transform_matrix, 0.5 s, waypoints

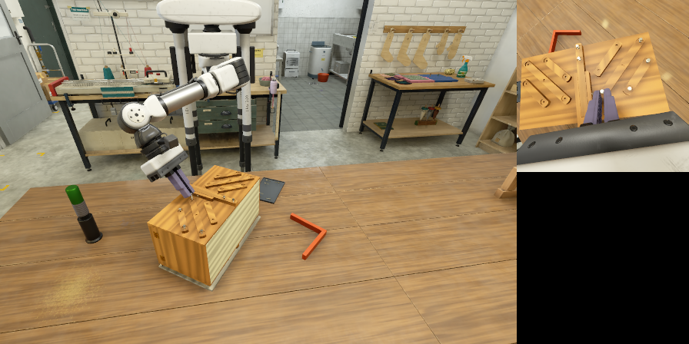R 894 -97 962, 28 48 -83, 86 -51 0, 6. Base. Camera 1471 -6 1380, -83 14 -54, 16 99 2
matrix: 0.422 0.862 0.281 0.894 0.714 -0.507 0.482 -0.097 0.558 -0.002 -0.830 0.962; gripper: 0.006
base: 0.000 0.000 0.000

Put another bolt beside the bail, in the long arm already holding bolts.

matrix: 0.422 0.862 0.282 0.896 0.714 -0.508 0.482 -0.097 0.558 -0.002 -0.830 0.955; gripper: 0.000
